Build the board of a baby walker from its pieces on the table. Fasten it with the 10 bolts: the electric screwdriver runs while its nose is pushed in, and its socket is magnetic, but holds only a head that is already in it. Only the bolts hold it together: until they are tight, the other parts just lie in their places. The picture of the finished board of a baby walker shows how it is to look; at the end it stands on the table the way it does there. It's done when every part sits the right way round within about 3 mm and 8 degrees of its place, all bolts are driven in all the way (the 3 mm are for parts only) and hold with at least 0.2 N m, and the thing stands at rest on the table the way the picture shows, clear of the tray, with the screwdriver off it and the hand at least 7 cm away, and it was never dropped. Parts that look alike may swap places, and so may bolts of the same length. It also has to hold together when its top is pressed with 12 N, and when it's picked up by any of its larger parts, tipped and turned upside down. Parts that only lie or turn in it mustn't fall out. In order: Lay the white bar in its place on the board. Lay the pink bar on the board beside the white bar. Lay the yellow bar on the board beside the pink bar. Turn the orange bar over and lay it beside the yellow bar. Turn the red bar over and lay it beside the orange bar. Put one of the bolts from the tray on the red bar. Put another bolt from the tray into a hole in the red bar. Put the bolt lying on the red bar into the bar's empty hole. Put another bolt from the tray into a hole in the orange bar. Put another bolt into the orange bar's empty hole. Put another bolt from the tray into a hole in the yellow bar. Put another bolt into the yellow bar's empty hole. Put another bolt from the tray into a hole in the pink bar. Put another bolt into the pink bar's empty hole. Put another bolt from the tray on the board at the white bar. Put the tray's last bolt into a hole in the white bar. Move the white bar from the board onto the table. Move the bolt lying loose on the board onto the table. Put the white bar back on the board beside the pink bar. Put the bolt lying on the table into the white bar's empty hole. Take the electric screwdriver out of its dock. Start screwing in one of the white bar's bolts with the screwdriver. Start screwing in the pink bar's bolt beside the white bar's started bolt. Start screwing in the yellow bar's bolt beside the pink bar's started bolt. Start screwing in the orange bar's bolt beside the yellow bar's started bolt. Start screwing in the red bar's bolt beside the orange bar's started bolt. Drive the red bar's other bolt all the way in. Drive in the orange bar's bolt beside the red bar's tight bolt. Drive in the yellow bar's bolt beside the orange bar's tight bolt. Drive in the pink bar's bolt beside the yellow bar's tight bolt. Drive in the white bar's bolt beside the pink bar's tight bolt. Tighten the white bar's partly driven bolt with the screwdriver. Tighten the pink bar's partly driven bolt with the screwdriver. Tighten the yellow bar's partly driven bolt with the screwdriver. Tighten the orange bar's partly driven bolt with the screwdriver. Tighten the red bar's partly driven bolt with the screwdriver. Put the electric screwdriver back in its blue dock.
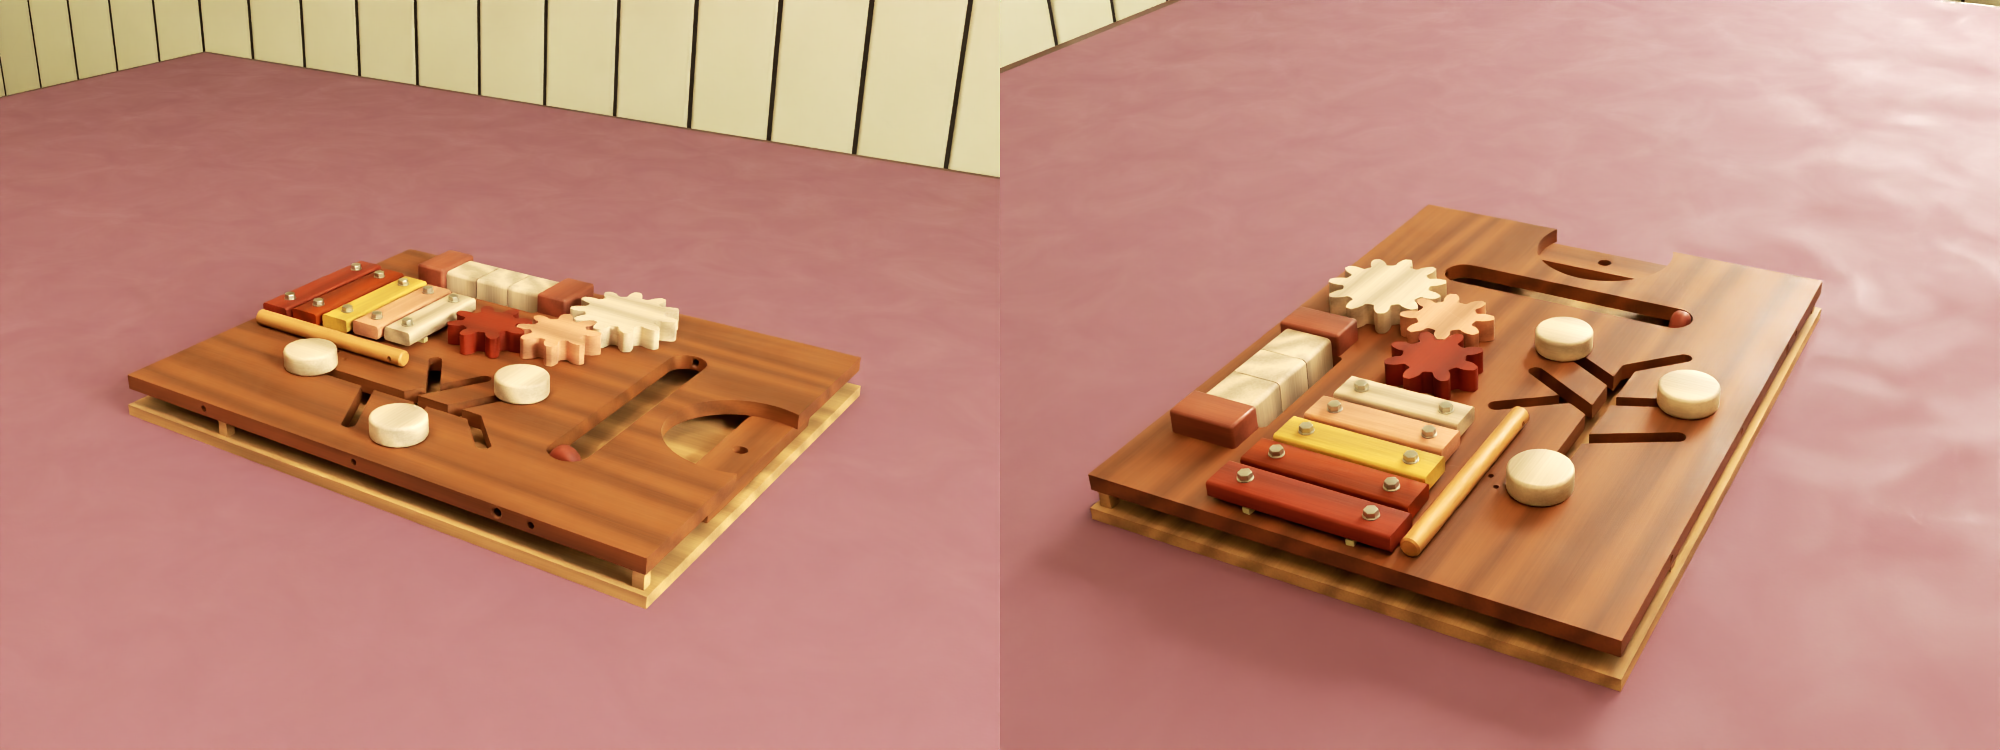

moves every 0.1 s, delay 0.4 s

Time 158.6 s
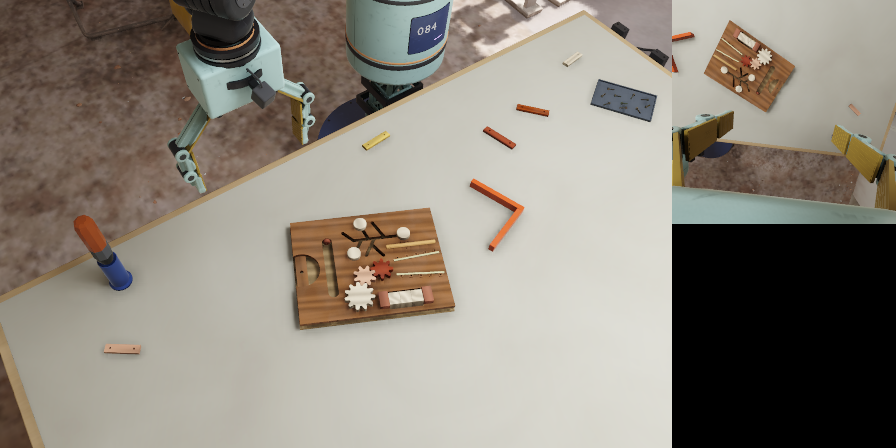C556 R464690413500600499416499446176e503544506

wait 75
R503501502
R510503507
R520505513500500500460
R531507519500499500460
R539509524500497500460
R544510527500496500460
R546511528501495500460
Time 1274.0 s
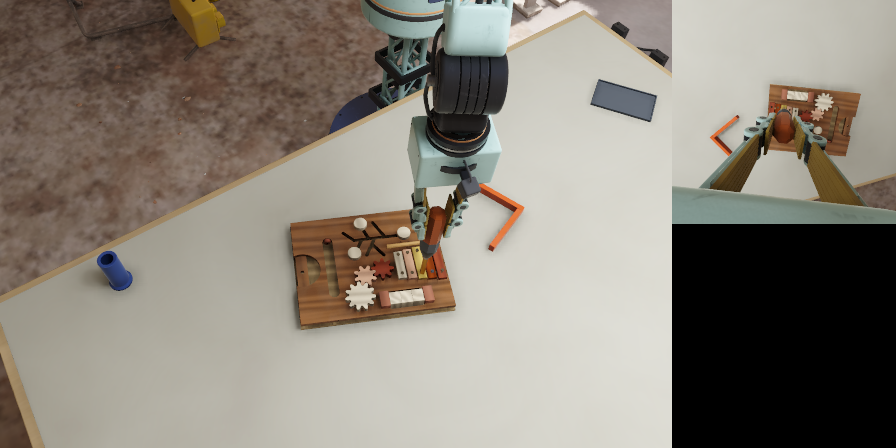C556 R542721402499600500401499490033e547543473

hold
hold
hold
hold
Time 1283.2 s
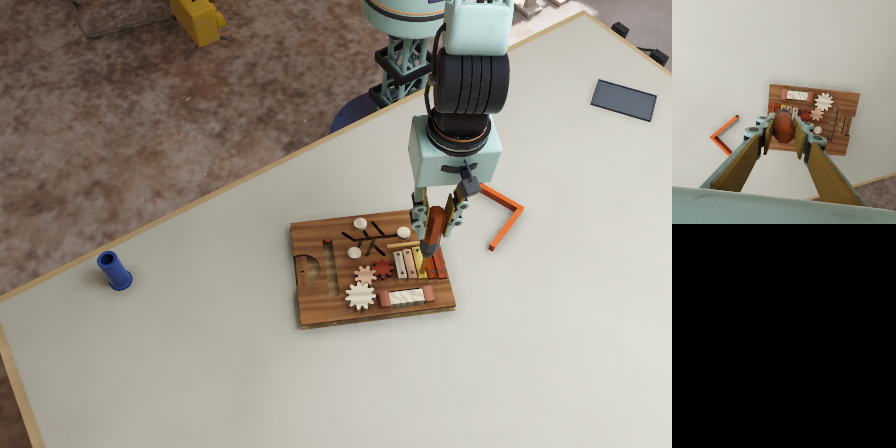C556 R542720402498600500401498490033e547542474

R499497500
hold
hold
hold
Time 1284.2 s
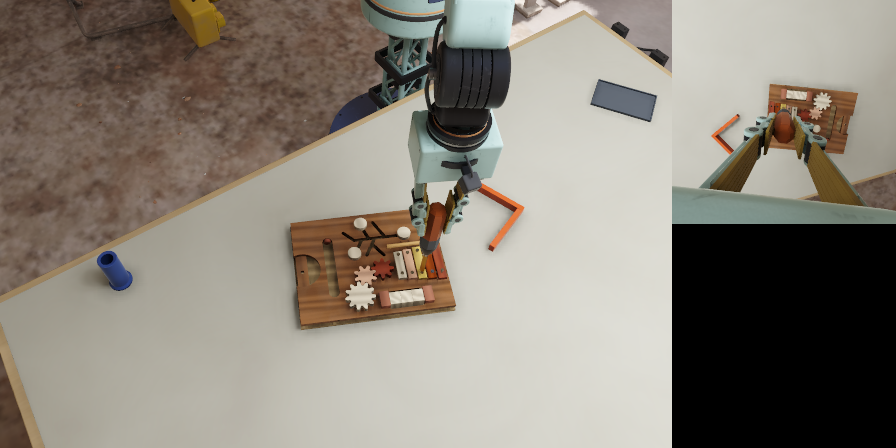C556 R542718402498600500401498490033e547541475

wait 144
R502498500
R506497500
R509496500
R511497500
R511499500
R508501500
R505501499
hold
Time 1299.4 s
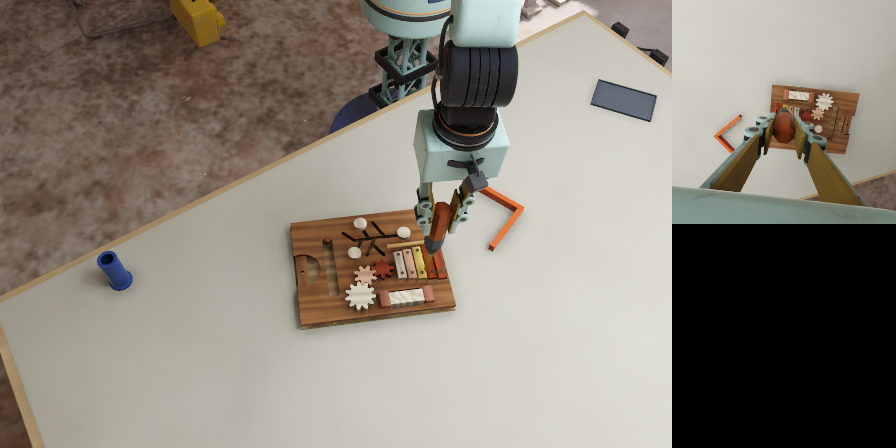C556 R544717402498600500401498490033e548540475

hold
R500499501
hold
hold
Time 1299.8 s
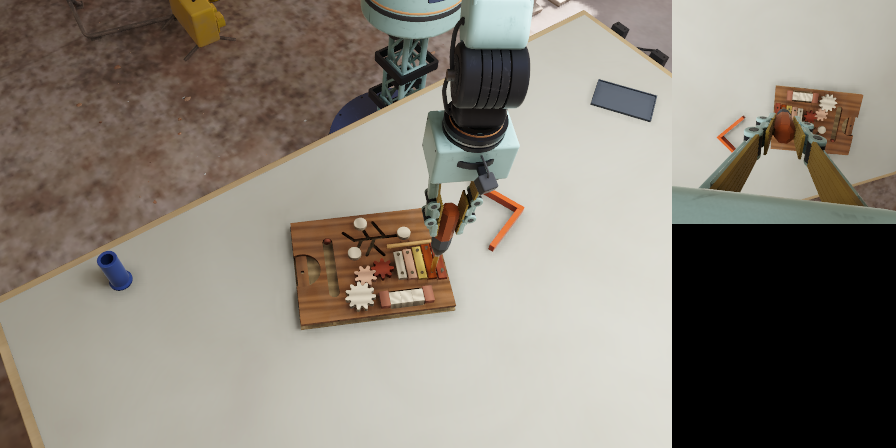C556 R547718402498600500401498490033e550541475

hold
hold
hold
hold
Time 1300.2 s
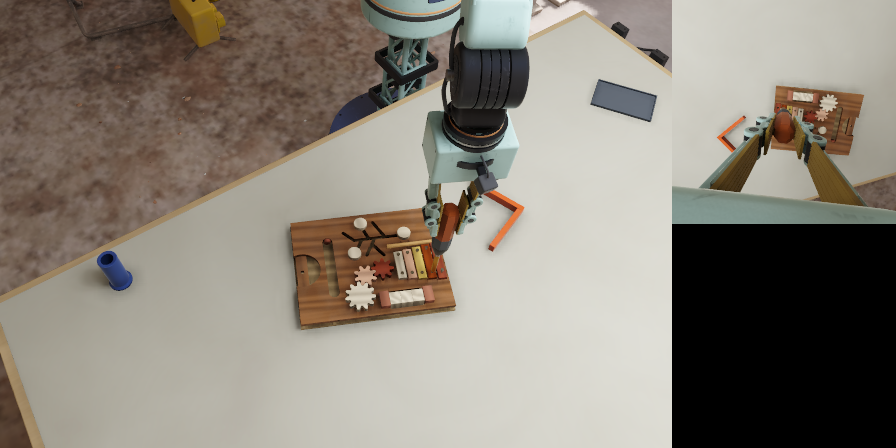C556 R547718402498600500401498490033e550541474

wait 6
R499499500
R499500500
hold
R500500500
R500500500
hold
R500500500
R500500500500499500500
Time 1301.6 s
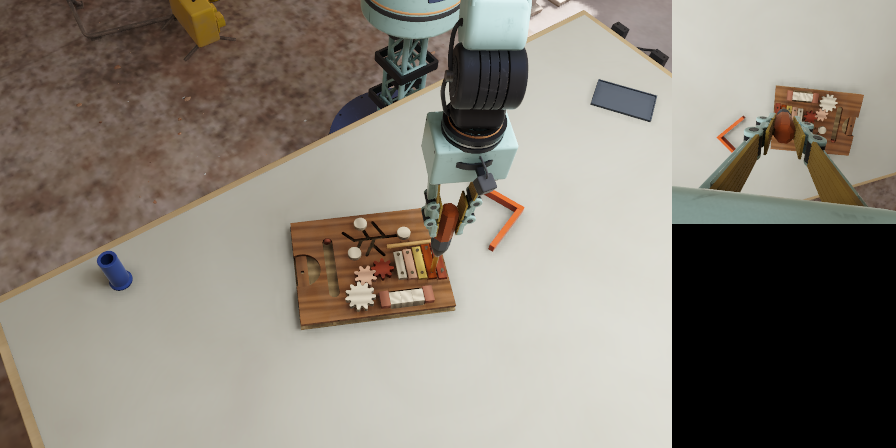C556 R547718402498600500401498490033e550541474

R500500500500492500500
R500499500500485500500
R500499500500481500500
R500499500500481499500
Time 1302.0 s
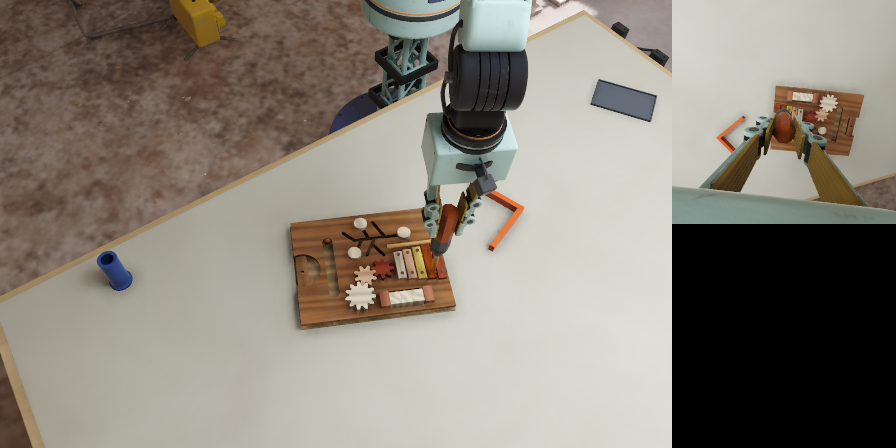C556 R547719402498600500401498490033e550541474

R500499500501481499500
R500499500501482500500
R500498501500489500500
hold
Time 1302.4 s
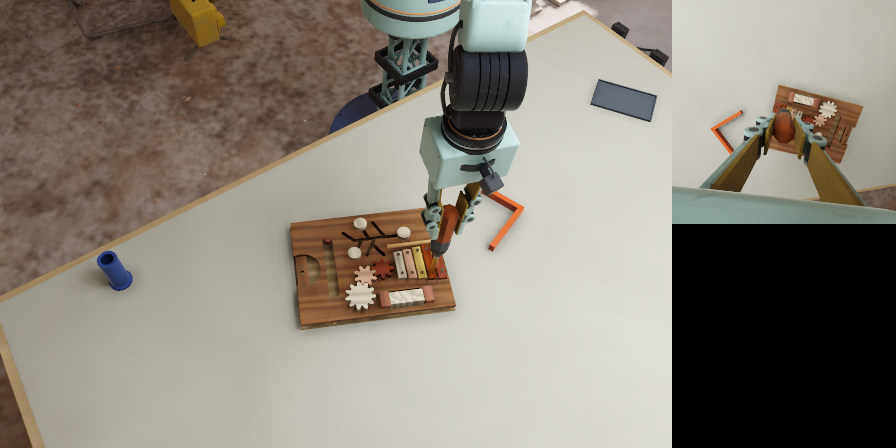C556 R547719402498600500404498472033e550541474

R500498502499507500500
R500500500500515500500
R500501500500519500500
R500501500500520500500
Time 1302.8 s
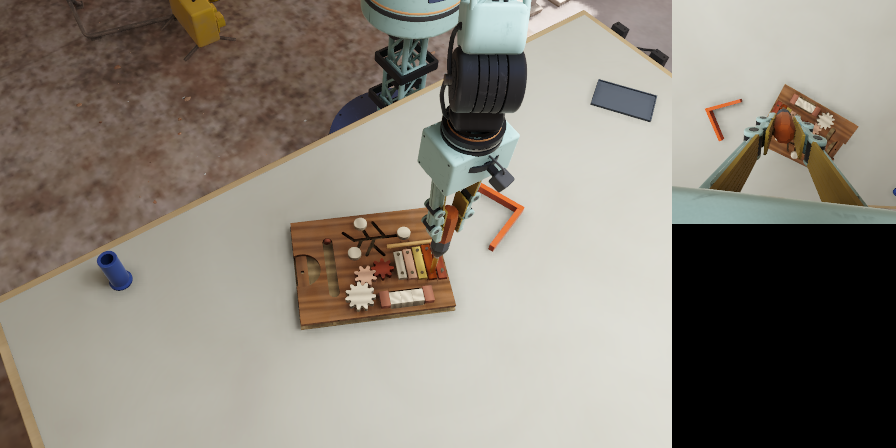C556 R547719402499600501413499451033e550542474

R500501500500519501500
R500501500500518501500
R500501500500512500500
hold
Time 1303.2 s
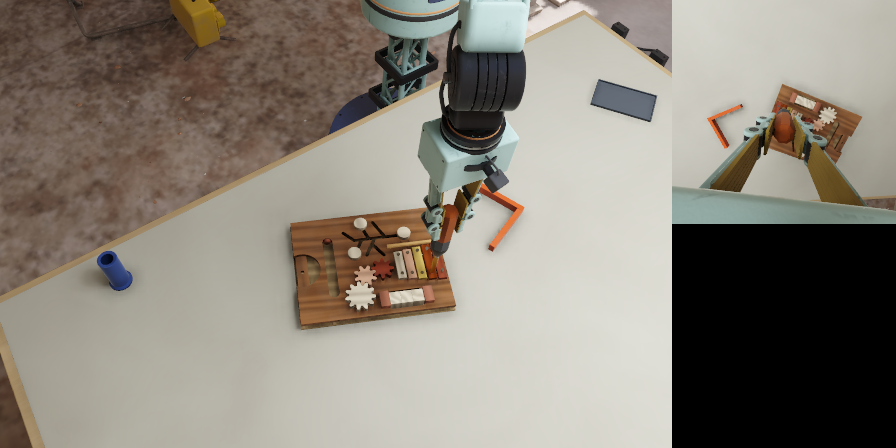C556 R547719402499600500406499466033e550542474

hold
hold
R500500500
hold
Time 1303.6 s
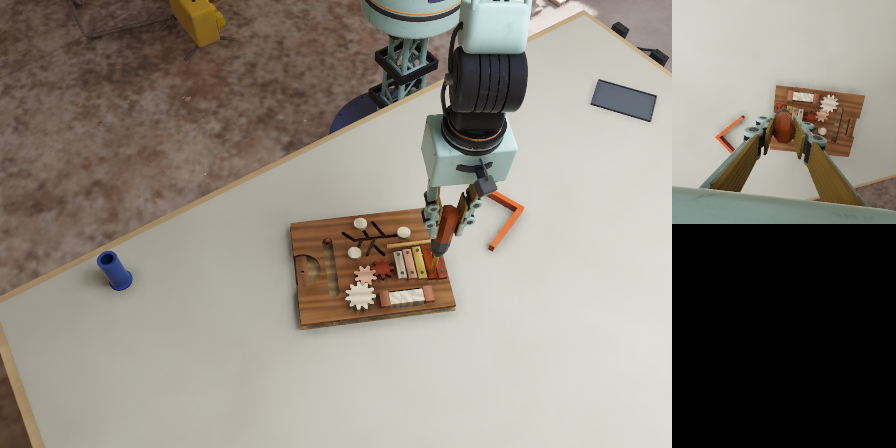C556 R547720402498600500401498490033e550542474

hold
hold
hold
hold
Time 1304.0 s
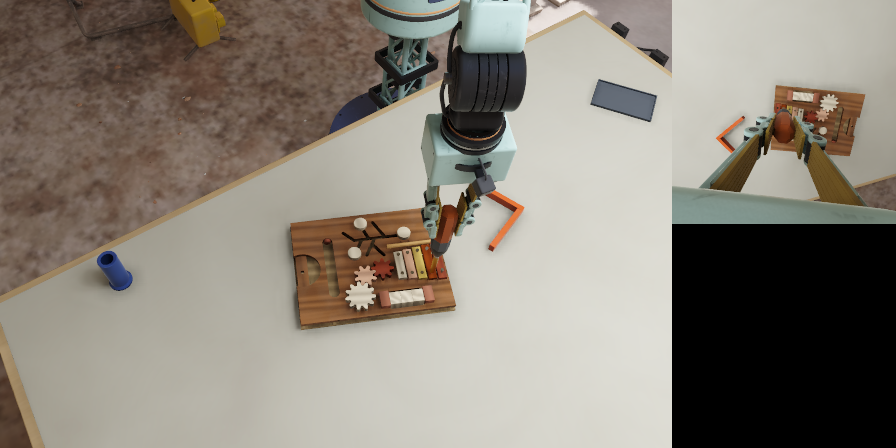C556 R547719402499600500400499490033e550542474

hold
hold
hold
hold
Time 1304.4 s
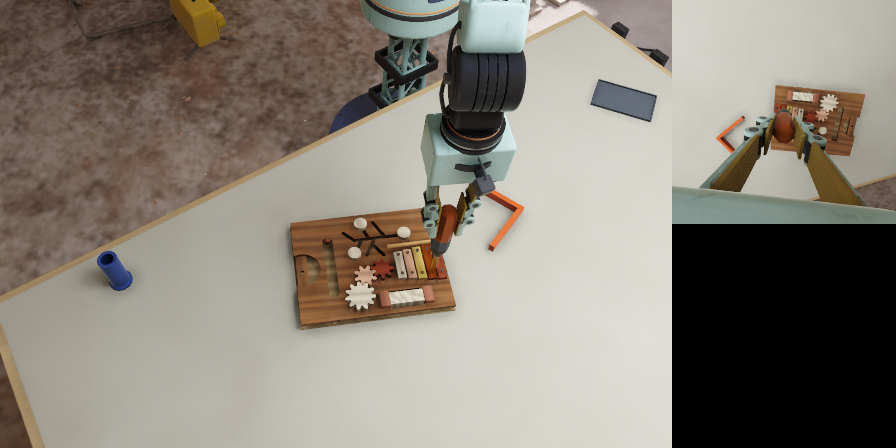C556 R547719402499600500400499490033e550542474

hold
hold
hold
hold
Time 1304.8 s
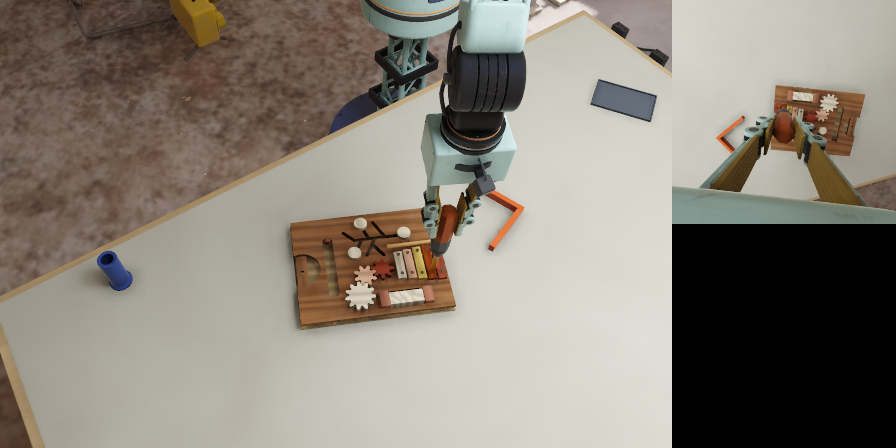C556 R547719402498600500400498490033e550542474

hold
hold
hold
hold
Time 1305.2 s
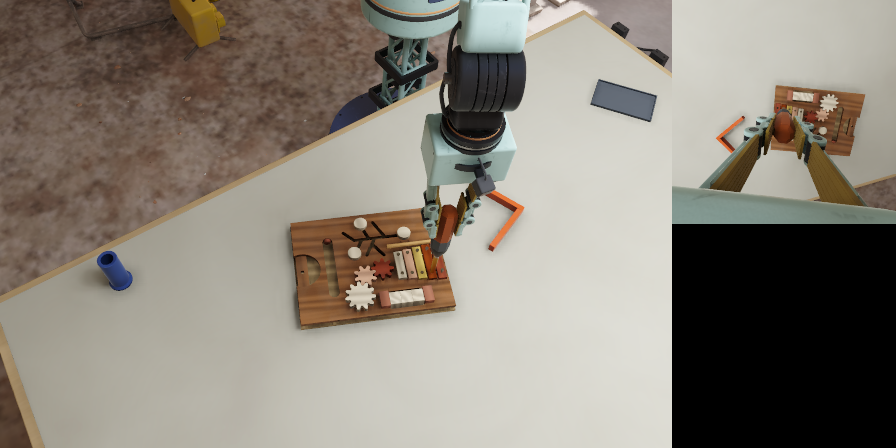C556 R547719402499600500400499490033e550542474

hold
hold
hold
hold
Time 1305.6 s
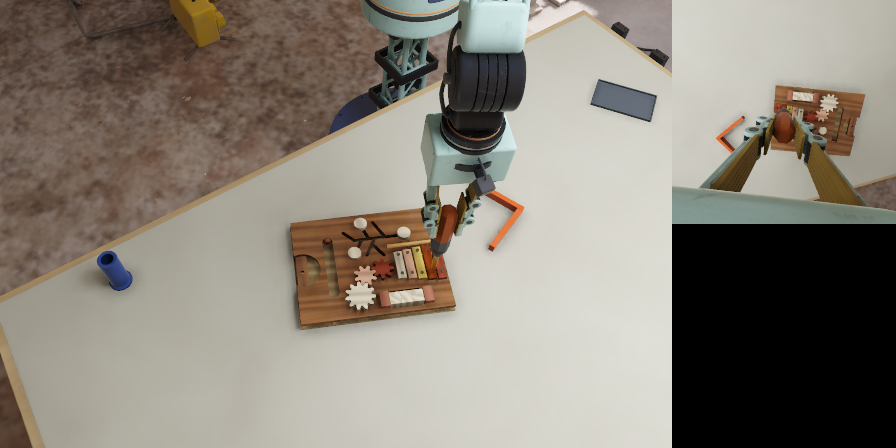C556 R547719402499600500400499490033e550542474

hold
hold
hold
hold
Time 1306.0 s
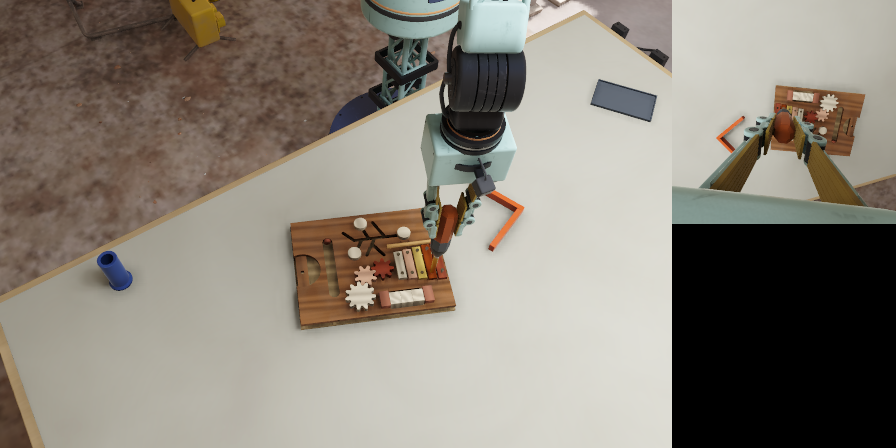C556 R547719402498600500400499490033e550542474

hold
hold
hold
hold
